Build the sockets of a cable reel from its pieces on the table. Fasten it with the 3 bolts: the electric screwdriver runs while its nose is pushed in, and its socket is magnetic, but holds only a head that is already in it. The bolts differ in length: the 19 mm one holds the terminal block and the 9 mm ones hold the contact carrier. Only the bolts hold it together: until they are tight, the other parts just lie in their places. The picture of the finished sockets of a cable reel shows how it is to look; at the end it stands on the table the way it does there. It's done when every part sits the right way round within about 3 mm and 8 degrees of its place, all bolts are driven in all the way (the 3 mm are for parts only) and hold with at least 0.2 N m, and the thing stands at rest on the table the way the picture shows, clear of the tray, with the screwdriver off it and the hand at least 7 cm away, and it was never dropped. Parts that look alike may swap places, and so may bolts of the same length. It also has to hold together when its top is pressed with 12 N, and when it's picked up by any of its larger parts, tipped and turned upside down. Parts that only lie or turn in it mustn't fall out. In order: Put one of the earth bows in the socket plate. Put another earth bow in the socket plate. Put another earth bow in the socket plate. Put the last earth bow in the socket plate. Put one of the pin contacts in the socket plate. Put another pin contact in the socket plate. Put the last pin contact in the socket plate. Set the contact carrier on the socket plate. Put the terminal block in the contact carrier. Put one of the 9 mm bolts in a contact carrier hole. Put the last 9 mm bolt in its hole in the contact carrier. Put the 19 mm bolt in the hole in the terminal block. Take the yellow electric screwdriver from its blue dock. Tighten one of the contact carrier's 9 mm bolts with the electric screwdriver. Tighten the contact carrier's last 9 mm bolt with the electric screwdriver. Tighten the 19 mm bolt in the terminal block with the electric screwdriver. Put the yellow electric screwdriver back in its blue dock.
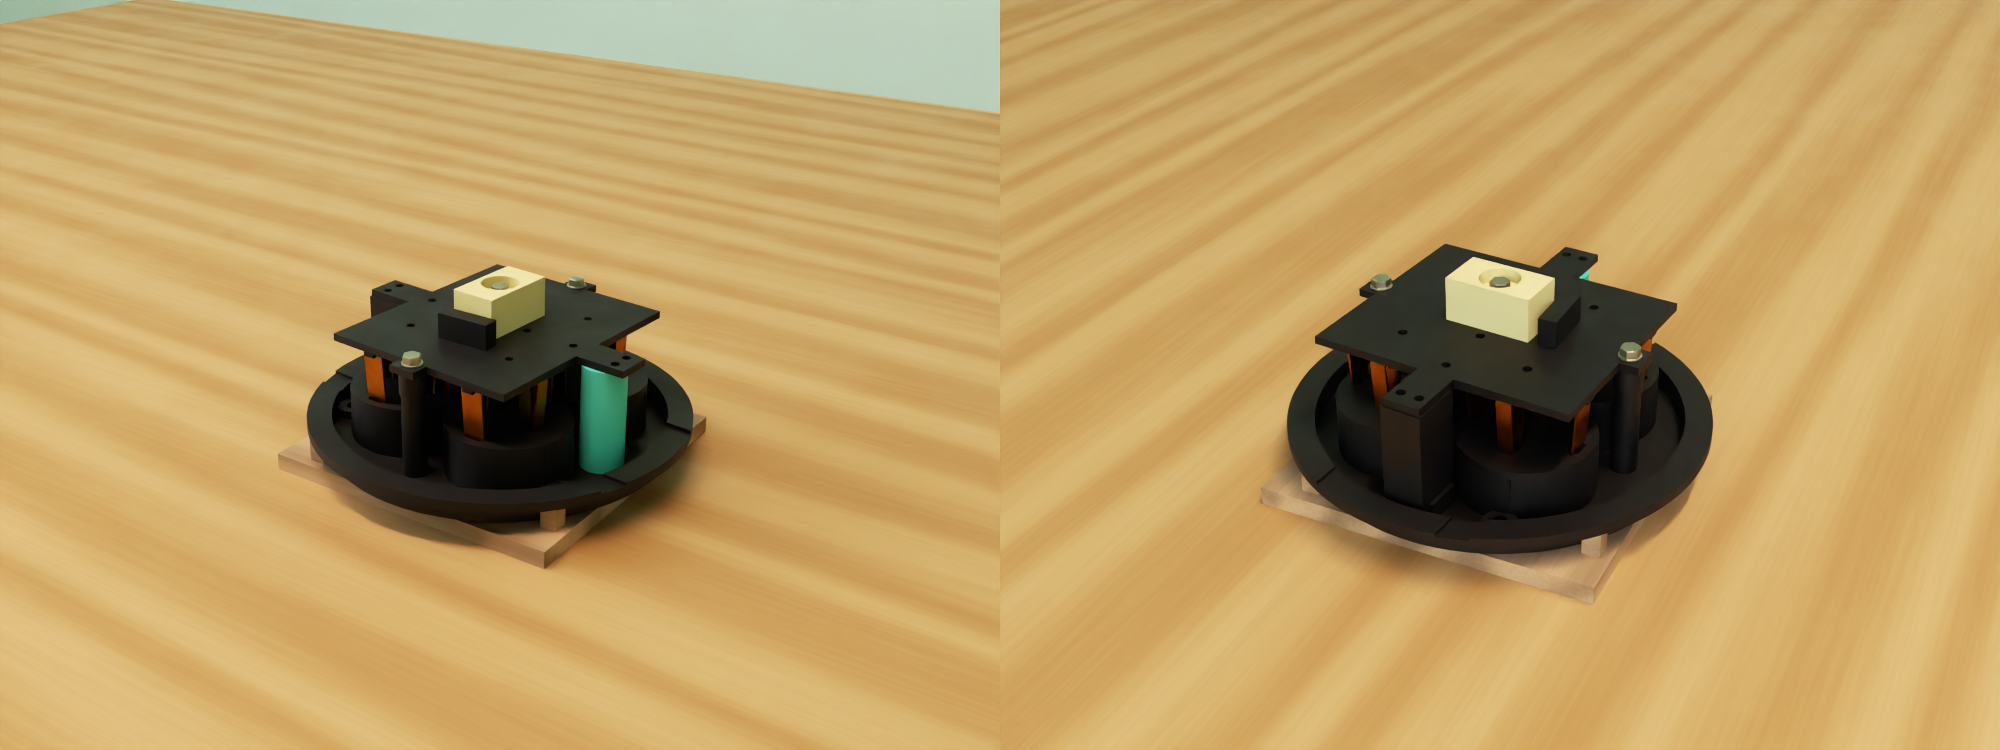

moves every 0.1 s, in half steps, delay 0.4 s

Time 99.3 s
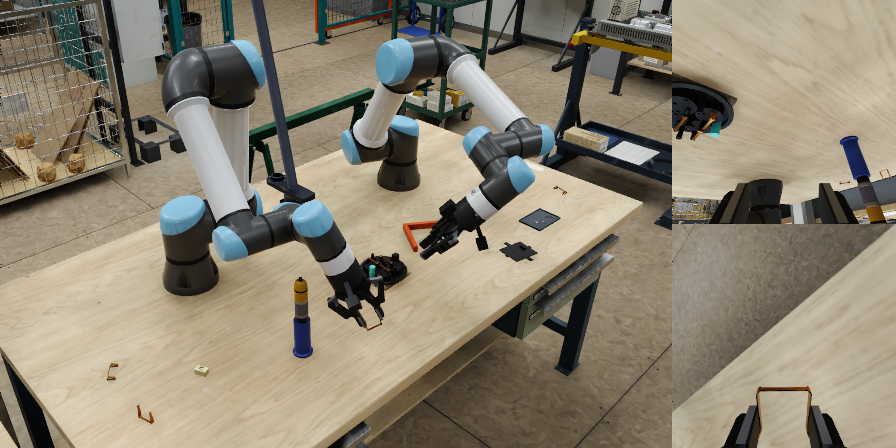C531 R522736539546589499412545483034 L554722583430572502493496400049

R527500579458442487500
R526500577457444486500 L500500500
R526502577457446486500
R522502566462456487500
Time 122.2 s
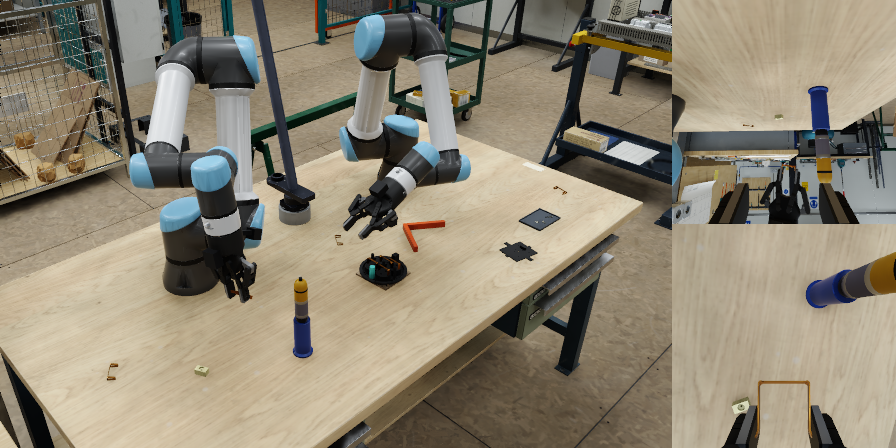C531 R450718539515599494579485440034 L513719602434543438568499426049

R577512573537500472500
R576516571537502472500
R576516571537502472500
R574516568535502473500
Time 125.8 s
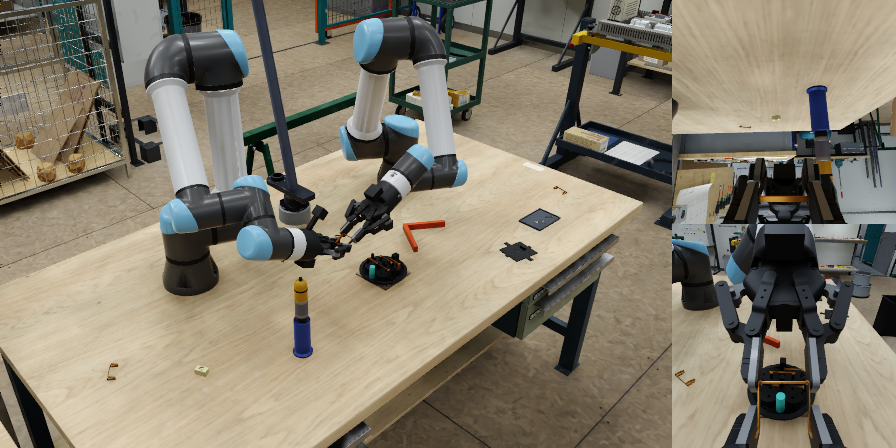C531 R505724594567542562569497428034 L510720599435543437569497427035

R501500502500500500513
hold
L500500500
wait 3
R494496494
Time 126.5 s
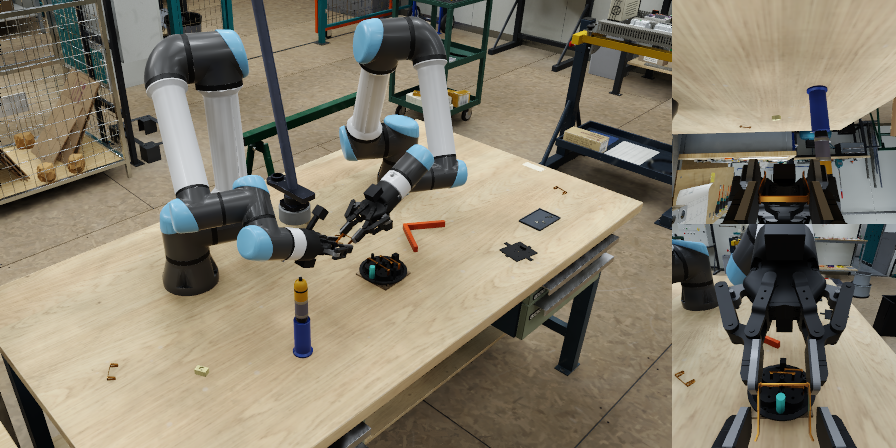C531 R505724594567542562569497428048 L510720599435543437569497427035

R489492488
R483488482
R480488482
R484490484
R491494489
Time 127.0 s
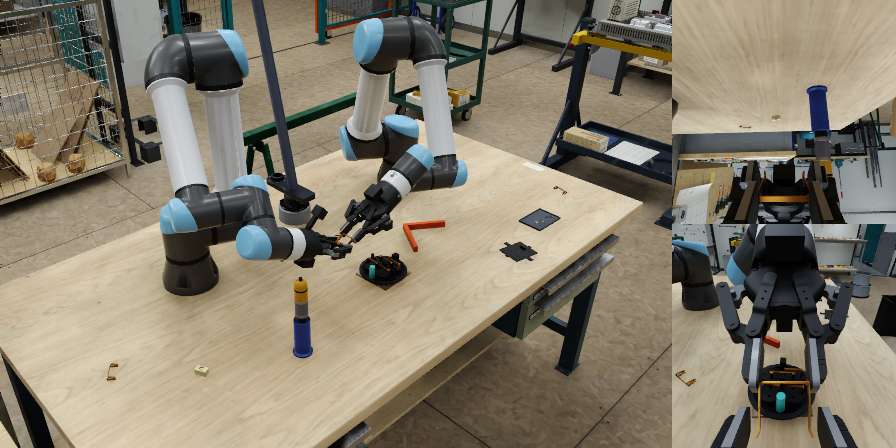C531 R504724593567542562569497427047 L510720599435543437569497427035

hold
hold
R498500501
hold
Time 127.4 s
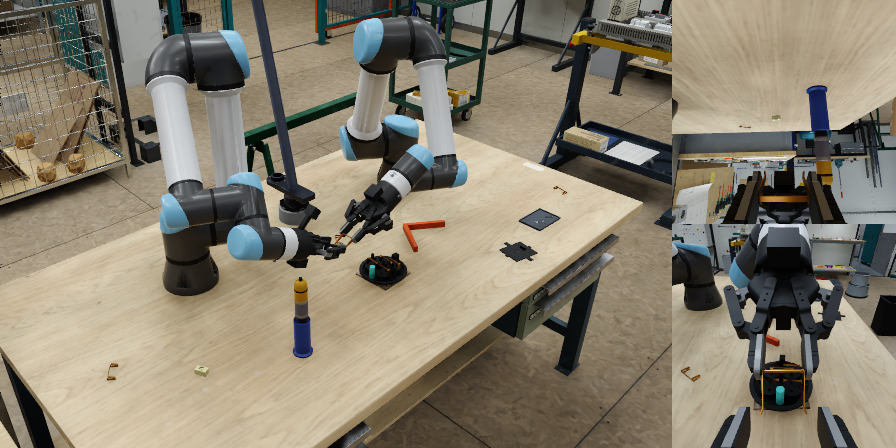C531 R500721589567542561569497427047 L510720599435543437569497427035

R500500500
hold
hold
hold
hold
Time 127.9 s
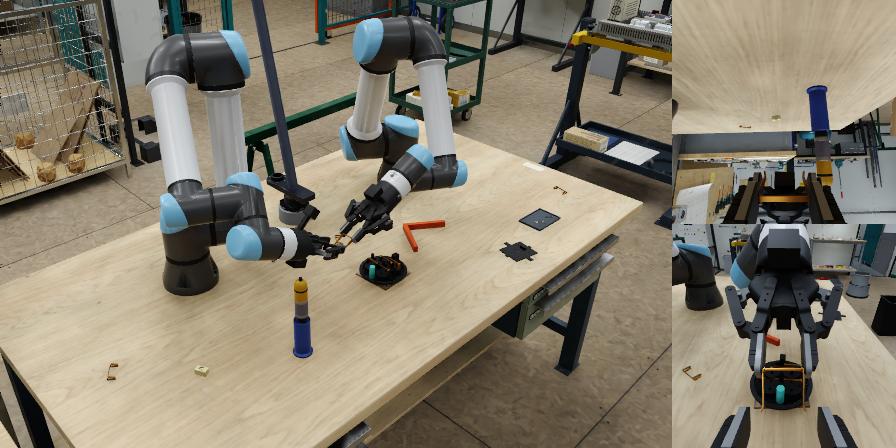C531 R500721589567542562569497428047 L510720599435543437569497427035

hold
R500500500500500500517
R493502495503504505500 L507504508505500497500
R481504490508508514500 L519510521513502490500
R463506480514516529500 L538520538525504479500
R442508469523526544500 L556530557538506466500
R429512461528532553500 L567536572548506458500
R426514460529534555500 L570538580551508456500
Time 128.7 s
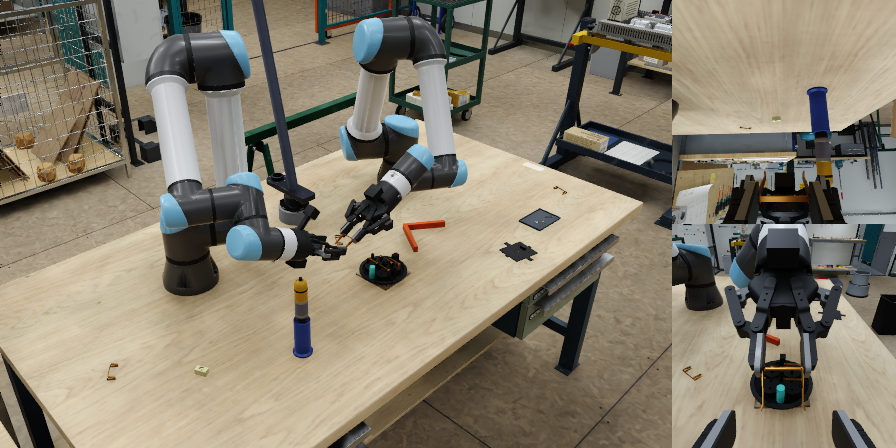C531 R499721589567542561568499427063 L511720600435544438569498427035

R423512459528538556500 L568540581553508455500
R420512461528540556500 L567540579553508455500
R420512461528542556500 L553546564543508466500
R422512462524544553500 L533552541528506477500
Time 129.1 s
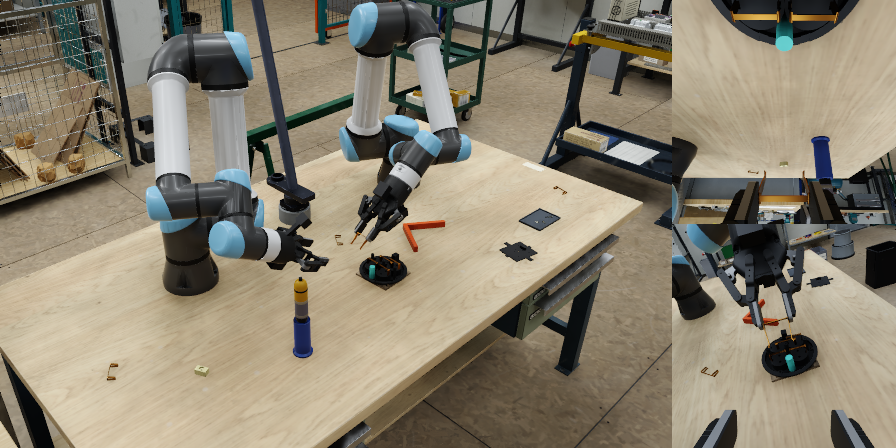C531 R488723583564551557550529419064 L522727611445569453566502425035

R420512461522546554500 L518550522517504485500
R422512462523548551500 L505536509
R421514460522552550500 L501520502
R420514458519554549500 L500508500
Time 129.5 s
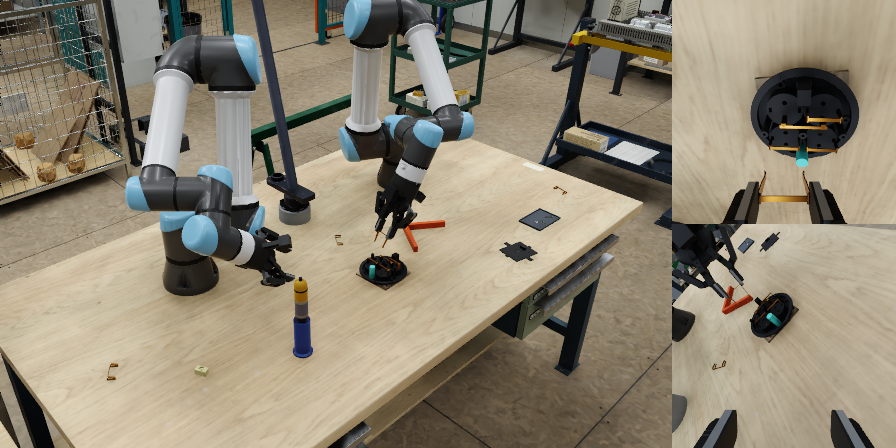C531 R471726574558563552508558419064 L535736627465592484563510423035

R420516458517554546500
R421516460514554545500
R419516459514558545500
R419514459513560543500
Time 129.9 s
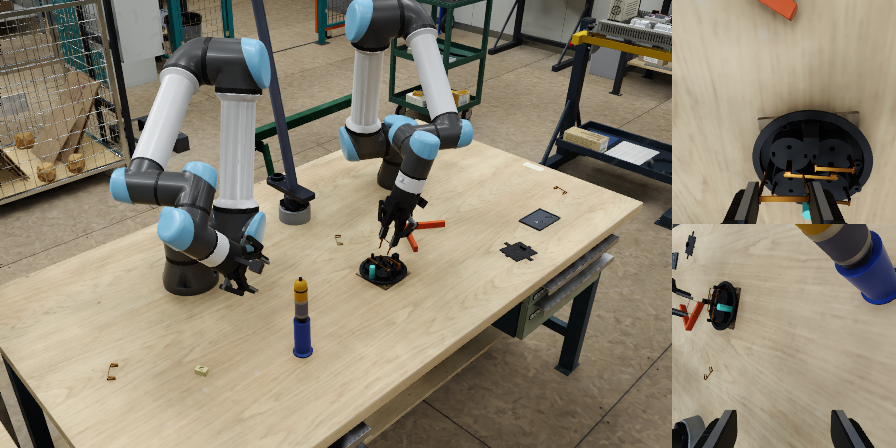C531 R454729566549575544458565437064 L537744630471595492562512422035

R419514459511560540500
R420514461509562539500
R420514461506564538500
R419512464504564535500
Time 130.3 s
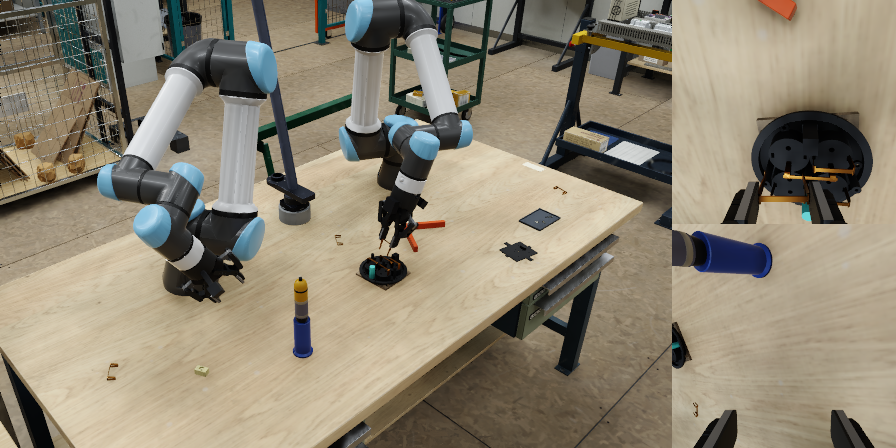C531 R437732557540584536419551471064 L537744630471595492562512422035

R419512464503564533500
R421514460500566532500
R424514456499566531500
R422512457498568529500
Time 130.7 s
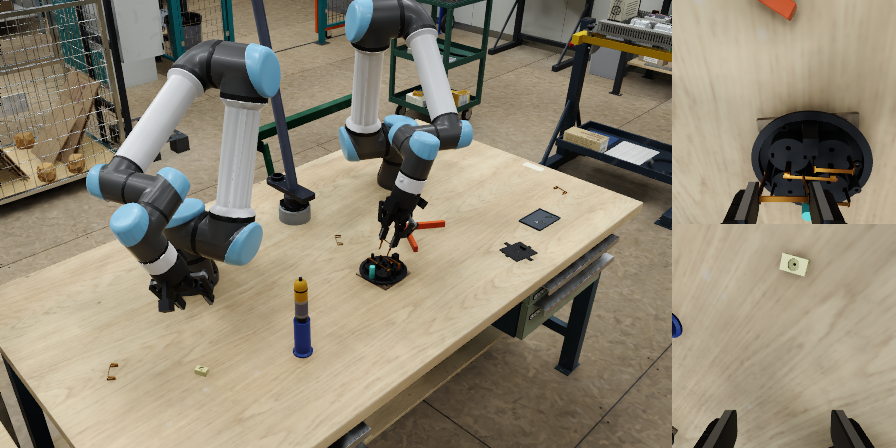C531 R419735549530592526405526517064 L537744630471595492562512423035

R424512461494568526500
R426514460492568526500
R424520461490570522500
R426524460489568520500
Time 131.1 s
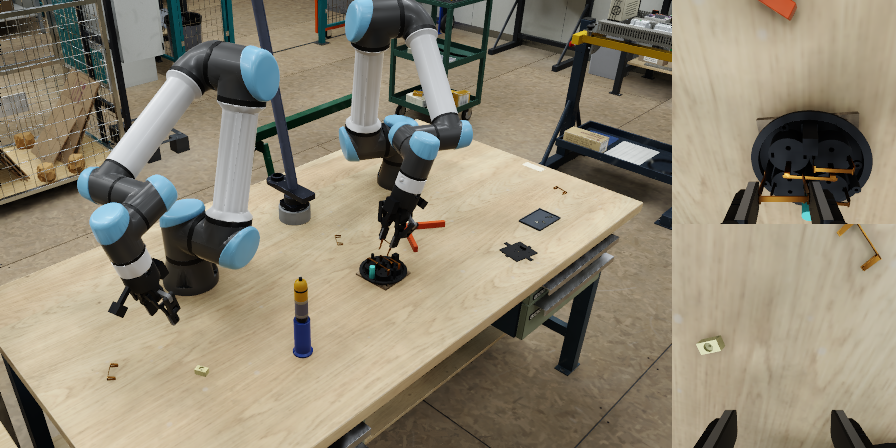C531 R402738540519597516421505562064 L537744630471595492562512423035

R440536468490554515500
R463552480493530508500
R483552491496512505500
R496536498498504504500
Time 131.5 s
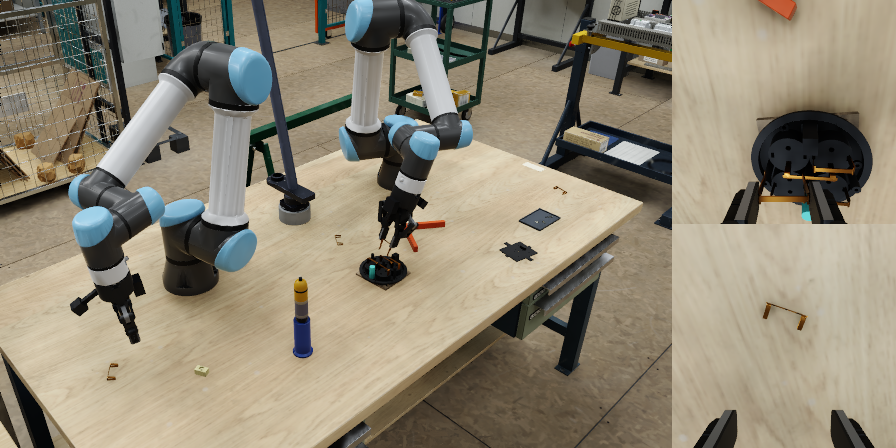C531 R386741532508600506462497592064 L537744630471595492562512423035

R500518500
R500508500
R500502500
hold
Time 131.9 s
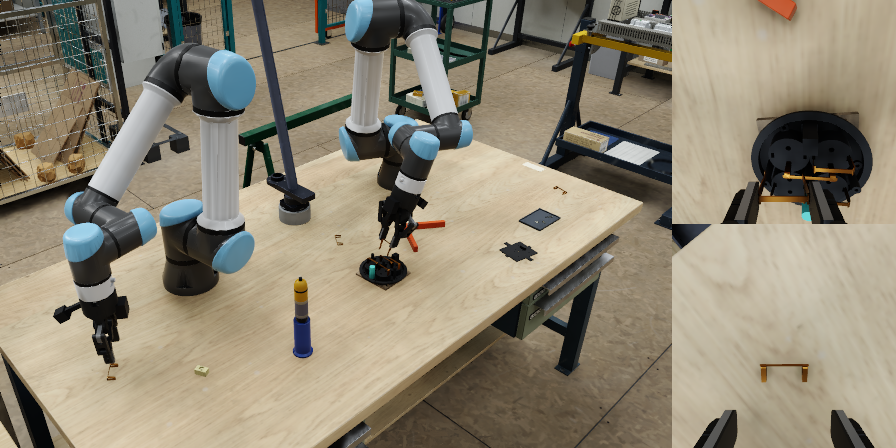C531 R377750527502600501487499599064 L537744630471595492562512423035

hold
hold
hold
L500504500
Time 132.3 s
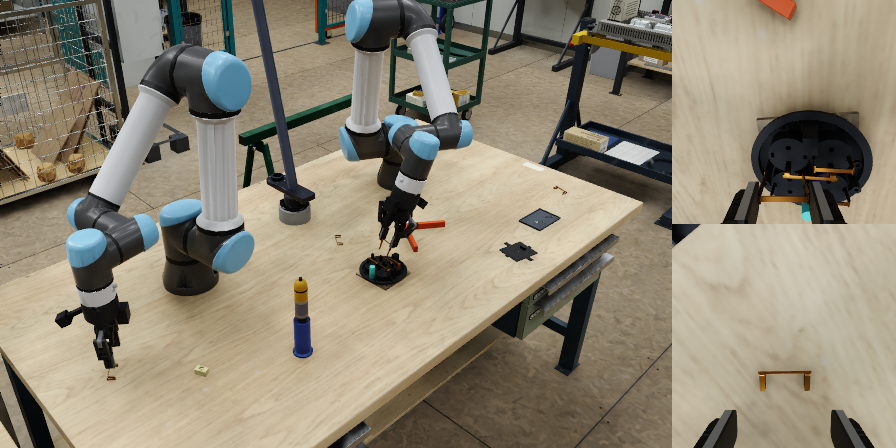C531 R377753527501600500488500599064 L537744630471595492562512423035

L500508500
L500512500
L500512500
L500512500
L500510500
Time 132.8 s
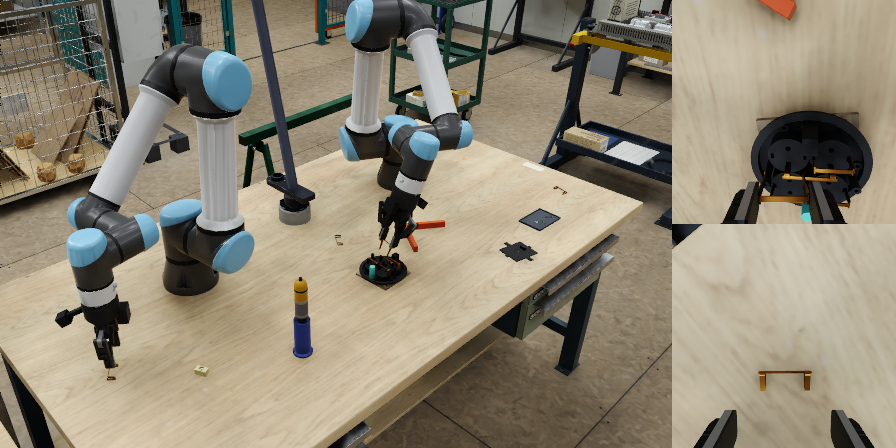C531 R377753527501600500488500599064 L537744630471595492562512423035

L500510500
L500508500
L500508500
L500506500
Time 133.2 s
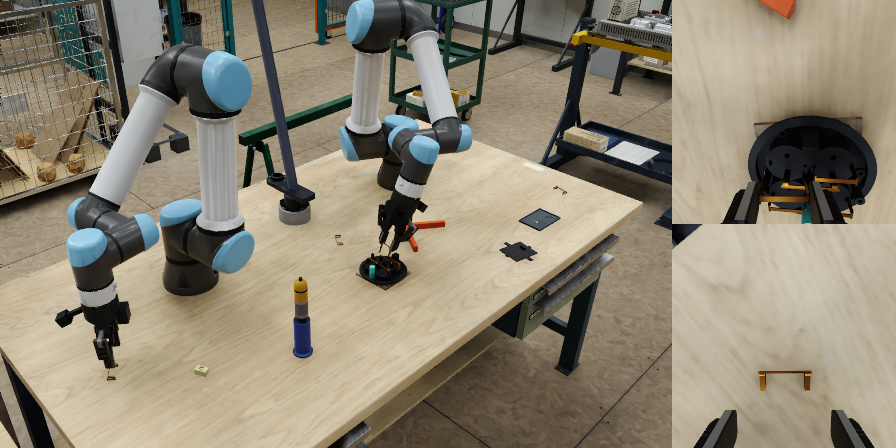C531 R377753527501600500488500599064 L537747630471595492562512423035

L500506500
hold
L500502500
L500502500
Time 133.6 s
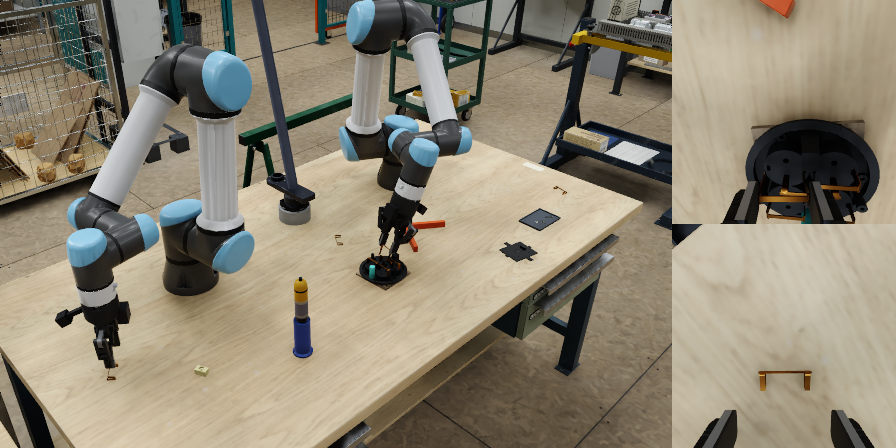C531 R377753527501600500488500599064 L537749630471595492562512423035

hold
L500502500
hold
L500502500502500499500
